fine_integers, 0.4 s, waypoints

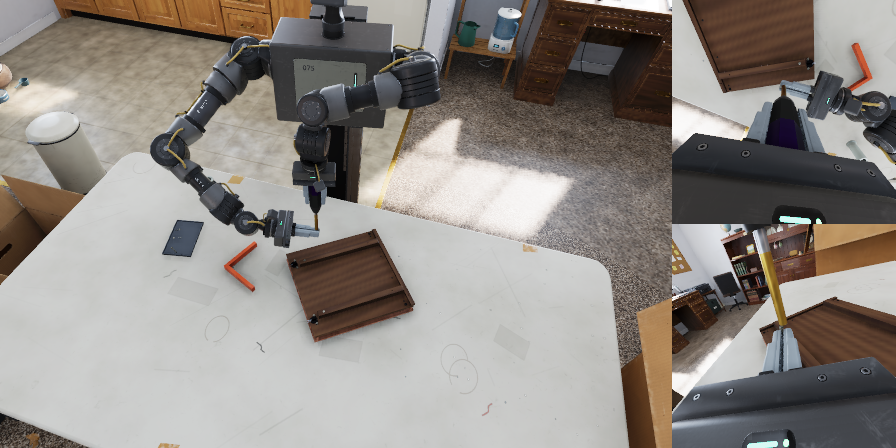R 470 -1 128, -7 99 -13, 100 7 0, 2. L 476 4 283, 0 0 -100, 7 -100 0, 33. Base. Camera 1305 146 1166, -64 -6 -76, -11 99 1
46958,-98,12761,-12548,-13375,-10945,225,47645,373,28314,31383,1123,-43,3347,0,0,0

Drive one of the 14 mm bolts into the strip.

46819,-3549,12863,-12965,-13068,-11477,393,47451,-3183,28472,31478,64,58,26,13,0,-23
